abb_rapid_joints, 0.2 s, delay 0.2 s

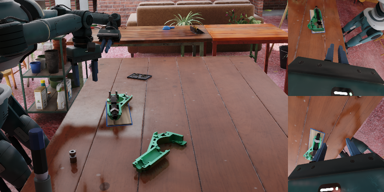R joints 101 52 -94 118 -81 91 -67, 392 -196 209, 0 0 -100, -74 -68 0, 62. L joints 60 80 -66 84 139 -95 79, 374 370 187, -20 -79 -58, -97 24 0, 15. Torso joints 354. Base. Camera 654 -1425 591, -5 94 -34, 100 4 -2
T_ROB_R: MoveAbsJ [101.3,52.3,-93.9,118.2,-81.4,91.0,-66.9], vmax, fine, tool0;
T_ROB_R: g_MoveTo 62.1;
T_ROB_L: MoveAbsJ [59.9,80.1,-66.0,84.1,139.5,-95.2,78.7], vmax, fine, tool0;
T_ROB_L: g_MoveTo 14.8;
Set_torso [354.2];
Set_base [0.0,0.0,0.0];

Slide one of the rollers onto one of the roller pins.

T_ROB_R: MoveAbsJ [95.1,67.2,-97.2,120.8,-89.7,86.7,-62.0], vmax, fine, tool0;
T_ROB_R: g_MoveTo 52.6;
T_ROB_L: MoveAbsJ [59.6,80.2,-66.1,83.2,139.3,-95.7,77.7], vmax, fine, tool0;
Set_torso [359.6];
Set_base [-0.1,-0.2,0.0];
